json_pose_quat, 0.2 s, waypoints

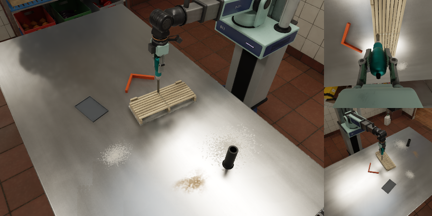R 673 48 207, 6 0 -100, 12 99 0, 34. Base. Camera 1202 821 987, -38 -54 -75, -82 58 0
{"arm": {"position": [0.673, 0.048, 0.207], "rotation": [0.029, 0.060, 0.998, 0.000], "gripper": 0.034}, "base": [0.000, 0.000, 0.000]}

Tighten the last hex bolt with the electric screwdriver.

{"arm": {"position": [0.673, 0.048, 0.203], "rotation": [0.028, 0.060, 0.998, 0.001], "gripper": 0.024}}
